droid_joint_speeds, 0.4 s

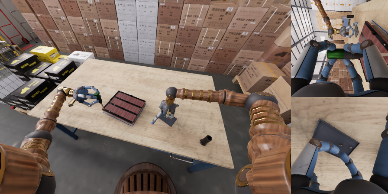R joints 47 75 -112 111 67 -75 33, 579 -173 37, 0 0 -100, 81 59 0, 9, tips 0 -14 163, 146 0 158, 0 14 163, -145 0 159. L joints 63 49 -66 58 131 -111 -49, 623 367 223, -17 -98 -1, -72 13 -68, 38, tips 0 31 176, 30 2 177, -1 -28 176, -28 -2 176. Torso joints 356. Base. Head 0 50. Camera 114 2 836, 64 0 -77, 0 -100 0

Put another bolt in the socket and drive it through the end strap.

[0.01, 0.02, 0.02, 0.01, 0.02, -0.01, -0.02, 0.95, 0.000, 0.000, 0.000, 0.000, 0.000, 0.000, 0.000, 0.000, 0.000, 0.000, 0.000, 0.002, 0.00, 0.00, 0.00, 0.00, 0.00, 0.00, 0.00, 0.88, 0.000, 0.000, -0.002, 0.000, 0.000, 0.000, 0.000, 0.000, 0.000, 0.000, 0.000, 0.000, 0.000, 0.000, 0.000, 0.000, 0.00, 0.00]
